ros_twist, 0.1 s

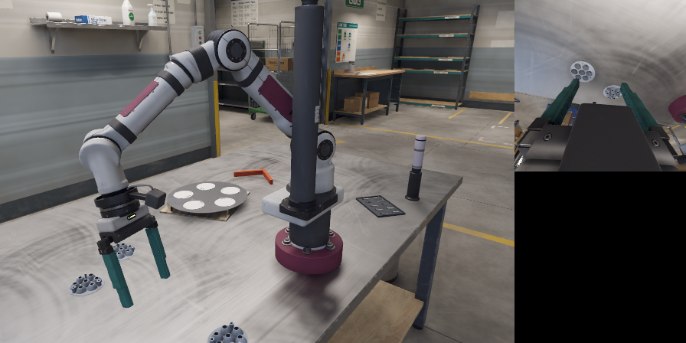R 72 419 115, -27 -5 -96, 21 -98 -1, 80. Camera -425 704 510, 61 -72 -33, -77 -64 -1

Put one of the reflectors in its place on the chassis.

twist: {linear: {x: -0.115, y: 0.101, z: -0.144}, angular: {x: -0.08, y: 0.17, z: 0.09}}
gripper: {position: 0.080}
